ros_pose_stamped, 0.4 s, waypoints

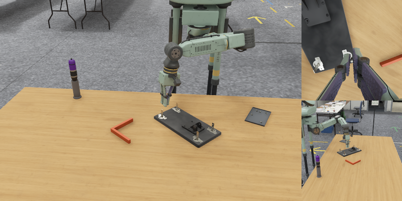R 687 -162 122, 10 -12 -99, 52 -84 15, 6. Base. Camera 1841 -105 788, -86 -10 -50, -10 99 -1
pose: {position: {x: 0.6867, y: -0.1619, z: 0.1217}, orientation: {x: 0.960, y: 0.271, z: 0.031, w: 0.069}}
gripper: {position: 0.0056}
base: {forward: 0.0000, left: 0.0000, turn_left: 0.000}

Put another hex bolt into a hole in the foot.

pose: {position: {x: 0.6898, y: -0.1125, z: 0.1203}, orientation: {x: 0.878, y: 0.477, z: -0.002, w: 0.042}}
gripper: {position: 0.0000}
